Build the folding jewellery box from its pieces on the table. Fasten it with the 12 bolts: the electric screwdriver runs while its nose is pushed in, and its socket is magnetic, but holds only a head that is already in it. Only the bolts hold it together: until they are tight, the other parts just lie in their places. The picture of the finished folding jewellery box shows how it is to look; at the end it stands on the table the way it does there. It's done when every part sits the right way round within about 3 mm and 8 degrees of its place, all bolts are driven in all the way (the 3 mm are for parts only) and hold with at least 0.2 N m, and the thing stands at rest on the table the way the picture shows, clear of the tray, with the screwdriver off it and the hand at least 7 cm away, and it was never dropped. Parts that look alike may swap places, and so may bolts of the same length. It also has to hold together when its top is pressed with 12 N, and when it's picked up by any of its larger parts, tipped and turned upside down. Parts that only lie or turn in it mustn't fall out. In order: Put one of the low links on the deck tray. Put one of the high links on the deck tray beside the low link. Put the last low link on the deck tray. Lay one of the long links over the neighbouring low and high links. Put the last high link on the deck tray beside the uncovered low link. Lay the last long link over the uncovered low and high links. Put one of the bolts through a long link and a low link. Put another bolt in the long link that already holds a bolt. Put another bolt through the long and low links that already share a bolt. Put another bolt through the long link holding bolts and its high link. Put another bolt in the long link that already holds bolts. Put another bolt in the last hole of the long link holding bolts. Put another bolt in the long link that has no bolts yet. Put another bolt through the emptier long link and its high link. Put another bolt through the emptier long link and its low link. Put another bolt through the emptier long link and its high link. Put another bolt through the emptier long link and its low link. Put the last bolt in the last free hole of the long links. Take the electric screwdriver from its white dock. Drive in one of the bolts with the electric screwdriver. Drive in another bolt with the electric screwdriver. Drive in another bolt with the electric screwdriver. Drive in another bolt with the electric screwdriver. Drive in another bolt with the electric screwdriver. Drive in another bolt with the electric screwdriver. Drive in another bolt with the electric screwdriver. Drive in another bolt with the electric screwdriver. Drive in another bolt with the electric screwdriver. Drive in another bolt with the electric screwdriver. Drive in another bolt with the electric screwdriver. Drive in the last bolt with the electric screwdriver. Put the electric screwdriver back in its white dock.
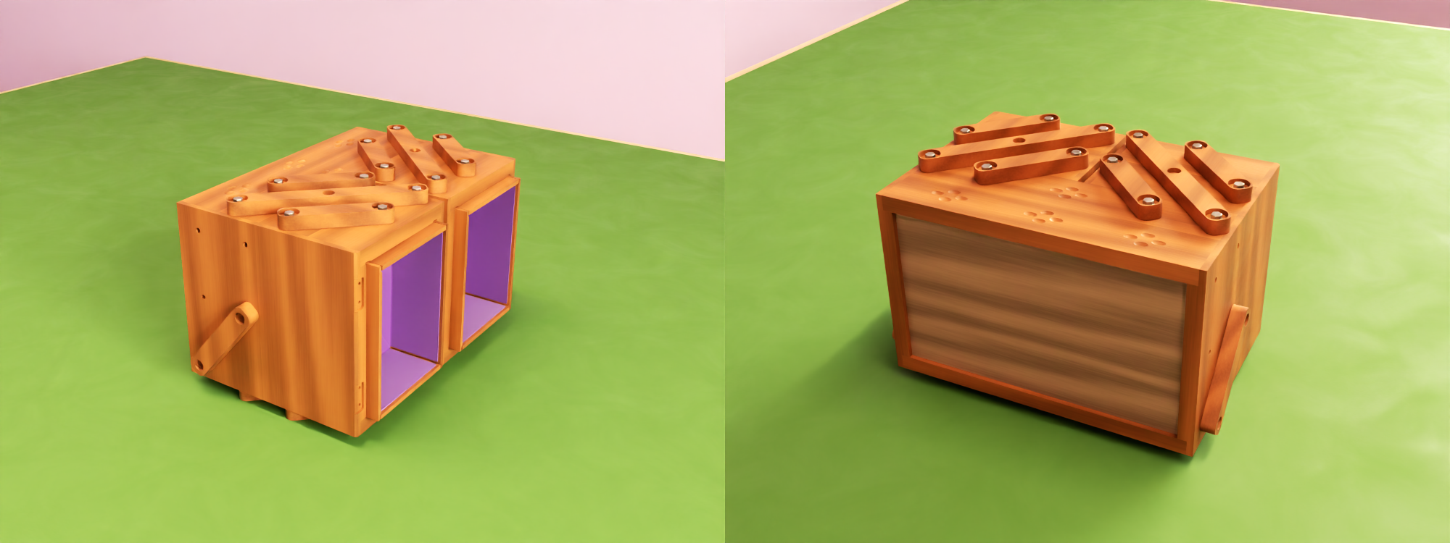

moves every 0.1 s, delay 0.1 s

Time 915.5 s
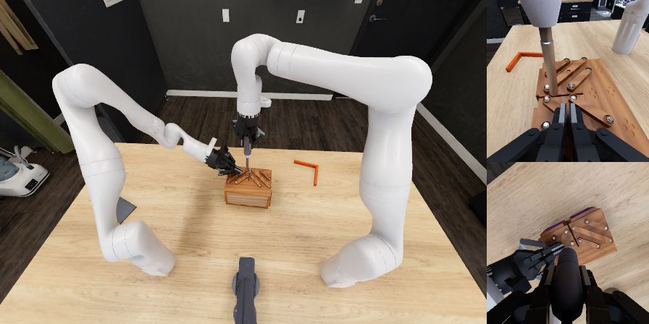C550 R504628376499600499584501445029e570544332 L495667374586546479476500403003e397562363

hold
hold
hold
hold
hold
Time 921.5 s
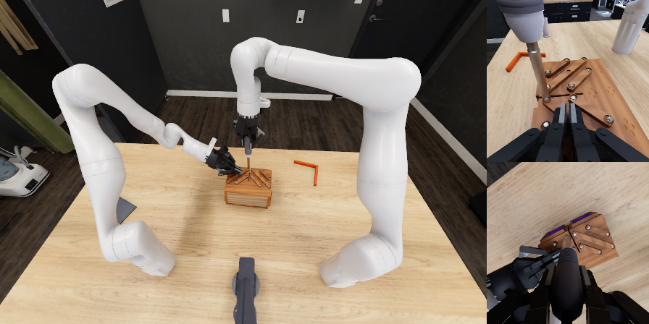C550 R504631379500600499584499445029e569546335 L495667374586546479476500403003e397562363

hold
R500506500
hold
R499506501
hold
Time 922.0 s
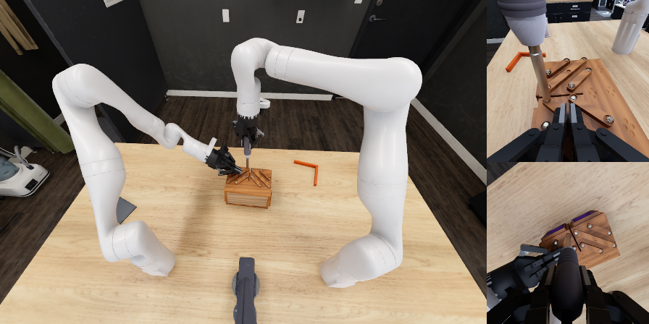C550 R504631380499600499584500445029e569546335 L495667374586546479476500403003e397562363

hold
R500506500
hold
R502506501
hold
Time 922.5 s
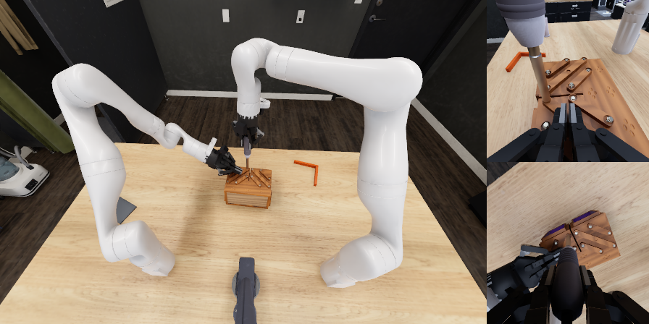C550 R504631379499600499584500445029e569546335 L495667374586546479476500403003e397562363

R500505501
hold
hold
hold
hold
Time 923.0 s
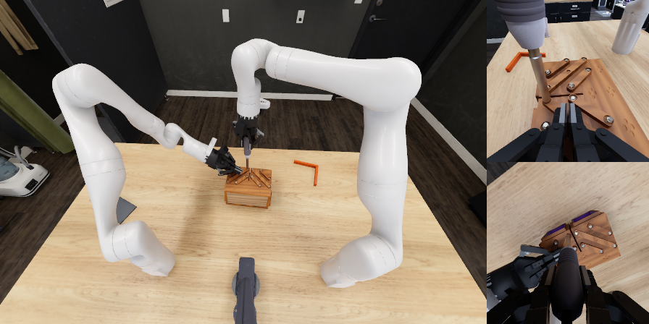C550 R504631379499600499584500445029e569546335 L495667374586546479476500403003e397562363

hold
hold
hold
hold
hold
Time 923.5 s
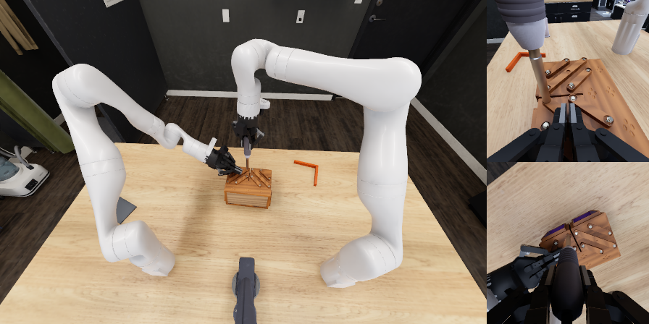C550 R504631379499600499584500445029e569546335 L495667374586546479476500403003e397562363

hold
hold
hold
hold
R500505501
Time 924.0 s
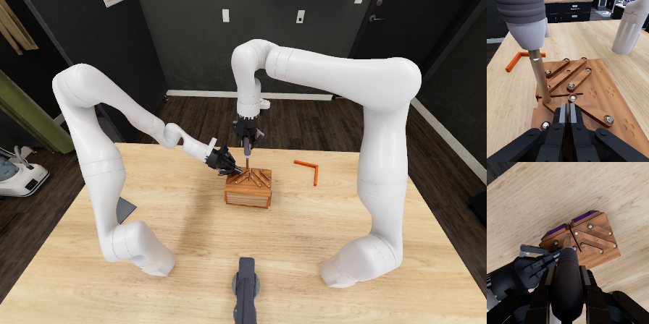C550 R504632379499600499584500445029e569546335 L495667374586546479476500403003e397562363

hold
R500505500
hold
hold
hold
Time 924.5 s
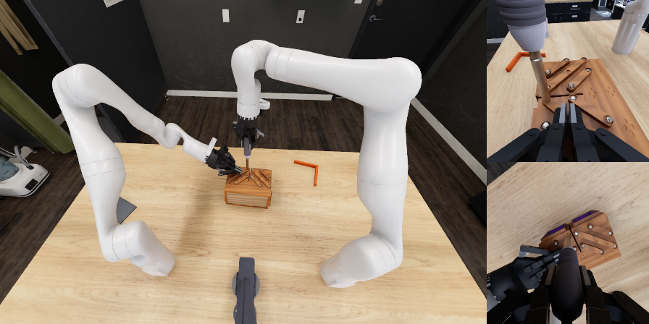C550 R504632379499600499584500445029e569546335 L495667374586546479476500403003e397562363

hold
hold
hold
R500504500
hold
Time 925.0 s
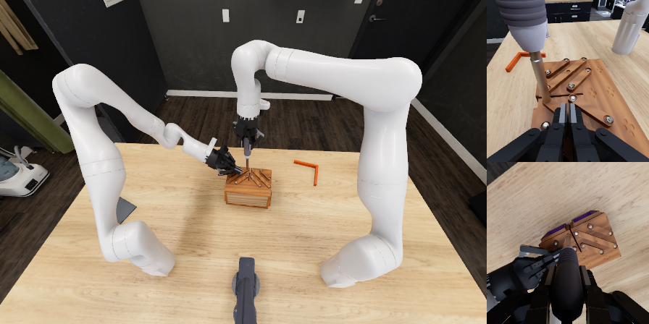C550 R504632379499600499584500445029e569546335 L495667374586546479476500403003e397562363

R500504501
hold
R501505501
hold
hold
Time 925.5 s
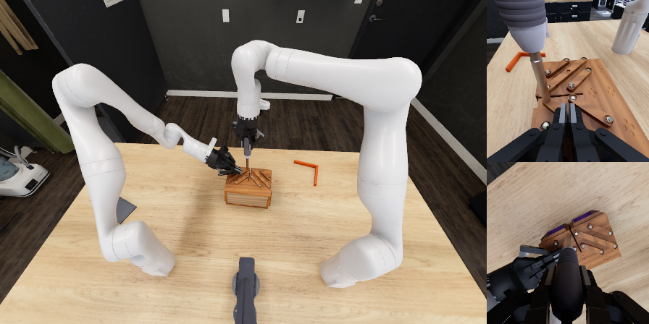C550 R504632379499600499584500445029e570546335 L495667374586546479476500403003e397562363

R500505501
hold
hold
hold
R500506501
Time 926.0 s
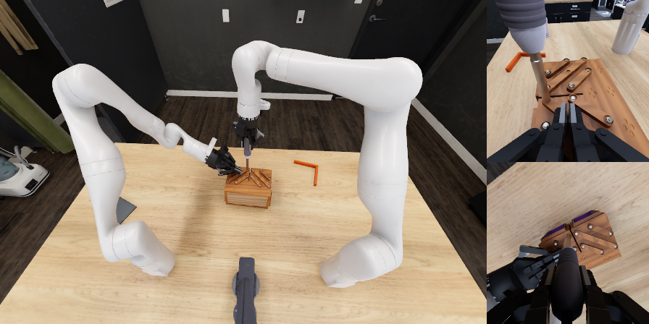C550 R504632379499600499584500445029e569546335 L495667374586546479476500403003e397562363

hold
hold
hold
hold
hold
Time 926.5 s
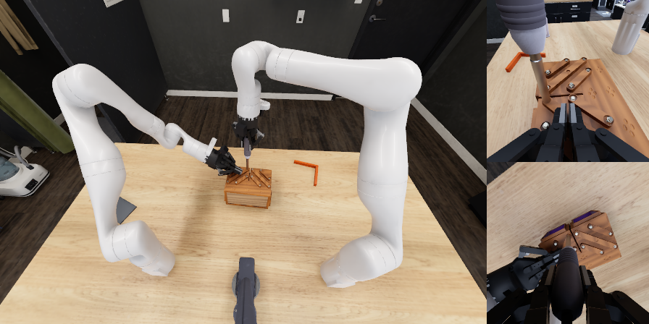C550 R504632379499600499584500445029e569546335 L495667374586546479476500403003e397562363

hold
hold
hold
hold
hold
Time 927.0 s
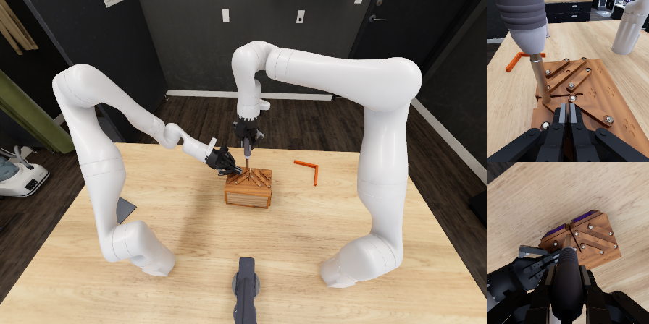C550 R504632379499600499584500445029e569546335 L495667374586546479476500403003e397562363

hold
hold
hold
hold
hold
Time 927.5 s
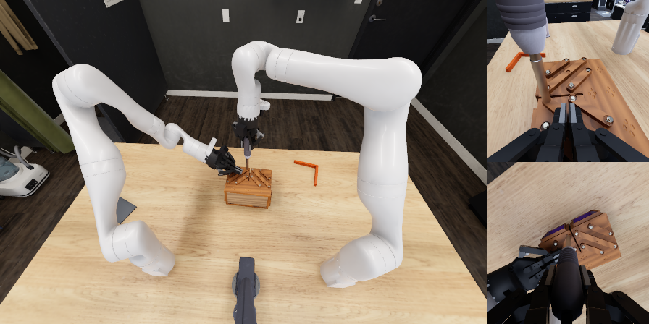C550 R504632379499600499584500445029e569546335 L495667374586546479476500403003e397562363

hold
hold
hold
hold
hold
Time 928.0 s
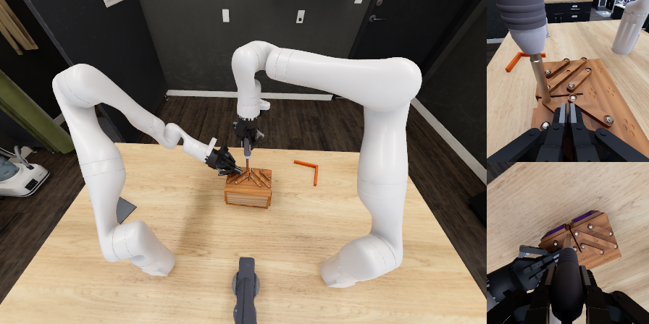C550 R504632379499600499584500445029e569546335 L495667374586546479476500403003e397562363

R501502500
R501497500
R500494500 L499499500e504497499
R500493500 L499496500
R499489500 L499492501
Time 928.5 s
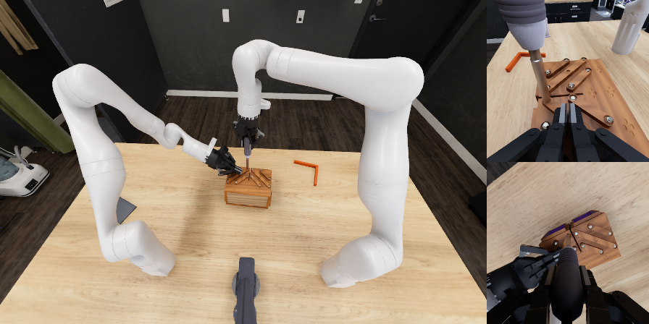C550 R504631379499600499584501445029e570546335 L495667374586546479476500403005e398561362

R497488499 L498492501
R491493498 L493494504
R482497498 L485496508
R481499497 L484501509
R486500498 L488506506
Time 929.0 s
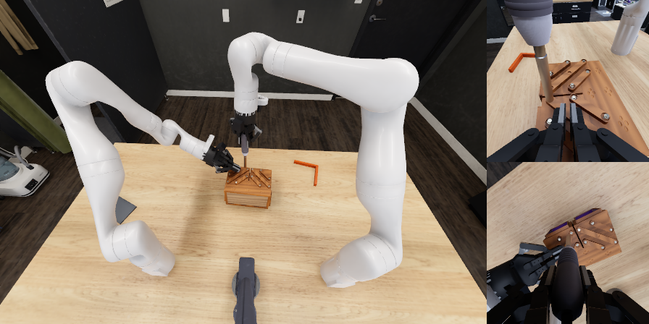C550 R499628379499600499584501445029e565547336 L491664376586547479476500403005e396559359

R493499500 L494508503
L497506502
L500505500
L500505499
L499503499
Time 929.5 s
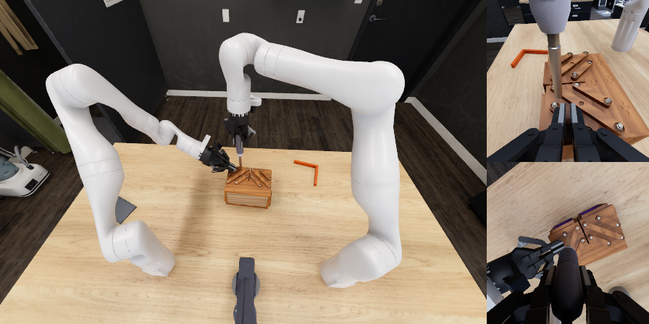C550 R496628378499600499584501445029e563548336 L488667378586546479476500403005e395562362

hold
hold
L500502500
hold
hold
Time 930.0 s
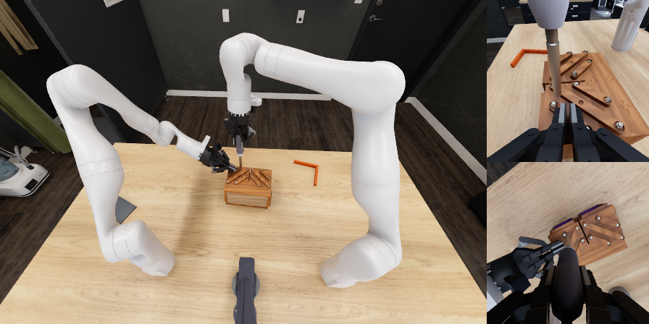C550 R496628378499600499584501445029e563548336 L488667377586546479476500403004e394562362

hold
hold
hold
hold
hold
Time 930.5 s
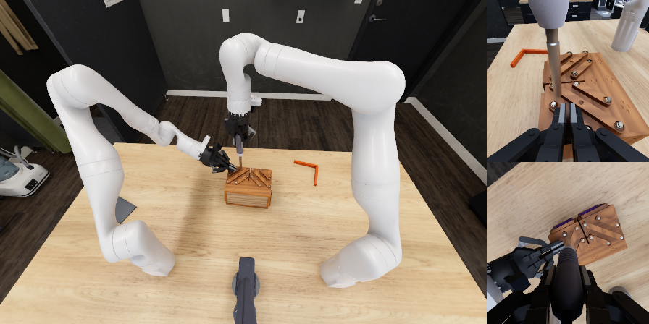C550 R496628378499600499584501445029e563548336 L488667377586546479476500403004e395562362

hold
hold
hold
hold
hold
